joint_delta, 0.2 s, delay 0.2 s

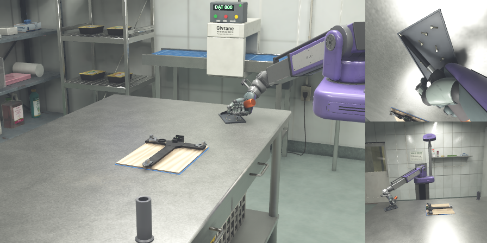R joints 49 68 192 50 -90 65, 577 -308 61, 55 84 0, -4 2 -100, 0, tips 36 65 101, 19 31 74, 5 29 74, -9 25 70, -21 27 69. Torso joints 684. Base. Camera -70 1789 652, 37 -89 -28, -92 -38 -1

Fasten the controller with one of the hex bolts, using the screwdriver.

R502502496497494500500t498502498i500499497m501499499r500503484l503502478 B500500500
